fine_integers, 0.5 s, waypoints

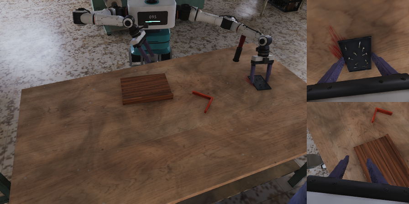R 399 -37 908, 21 47 -86, 91 -41 0, 62. L 526 683 776, 38 2 -93, -5 100 0, 96. Base. Camera 1592 -124 1693, -71 6 -70, 9 100 0
39922,-3713,90827,-23351,-15080,-6353,6226,52618,68284,77571,-664,27546,154,9581,0,0,0

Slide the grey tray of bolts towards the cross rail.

39913,-3723,90833,-23350,-15079,-6355,6226,51957,66240,78027,-671,27555,126,8576,-1,0,1
